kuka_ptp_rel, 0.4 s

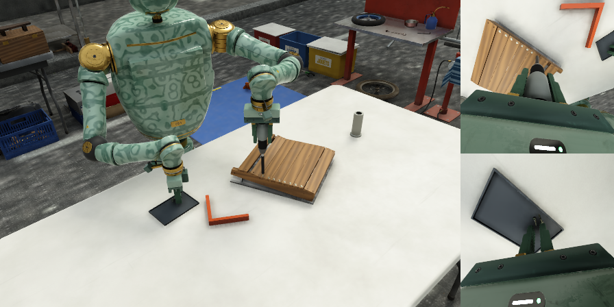R joints 44 19 -53 96 85 -128 25, 448 -106 16, 0 0 -100, -96 27 0, 12. L joints 83 35 -67 93 125 -131 72, 524 187 214, 0 0 -100, -50 -87 0, 36. Torso joints 304. Base. Camera 1468 -292 893, -77 30 -57, 40 92 -6

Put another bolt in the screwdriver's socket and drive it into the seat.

R: PTP_REL {A1 -0.74, A2 1.33, A3 0.50, A4 1.12, A5 0.05, A6 0.25, A7 -0.56}
L: PTP_REL {A1 -0.14, A2 0.44, A3 -0.09, A4 0.64, A5 -0.04, A6 0.22, A7 0.08}
L: GRIP(26.3)
